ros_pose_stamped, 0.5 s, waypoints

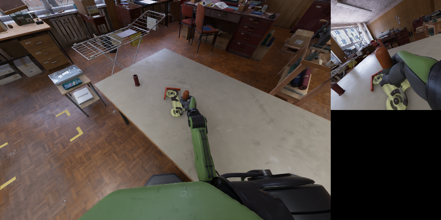R 582 -148 909, 69 54 -49, 66 -74 11, 2, tips 16 45 122, 24 64 124, 6 61 124, -10 44 56. Base. Head -5 54. Camera 121 -6 1447, 59 -5 -81, -9 -100 0
pose: {position: {x: 0.5815, y: -0.1480, z: 0.9095}, orientation: {x: -0.795, y: -0.333, z: -0.489, w: 0.135}}
gripper: {position: 0.0020}
thumb: {thumb_x: 0.0157, thumb_y: 0.0455, thumb_z: 0.1219}
index: {index_x: 0.0238, index_y: 0.0640, index_z: 0.1236}
middle: {middle_x: 0.0058, middle_y: 0.0611, middle_z: 0.1236}
ring: {ring_x: -0.0100, ring_y: 0.0440, ring_z: 0.0559}
base: {forward: 0.0000, left: 0.0000, turn_left: 0.000}
head: {pan: -0.086, tilt: 0.941}

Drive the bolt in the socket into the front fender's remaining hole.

pose: {position: {x: 0.5805, y: -0.1470, z: 0.8992}, orientation: {x: -0.798, y: -0.330, z: -0.485, w: 0.140}}
gripper: {position: 0.0000}
thumb: {thumb_x: 0.0128, thumb_y: 0.0634, thumb_z: 0.1132}
index: {index_x: 0.0232, index_y: 0.0589, index_z: 0.1226}
middle: {middle_x: 0.0053, middle_y: 0.0494, middle_z: 0.1177}
ring: {ring_x: -0.0099, ring_y: 0.0435, ring_z: 0.0554}
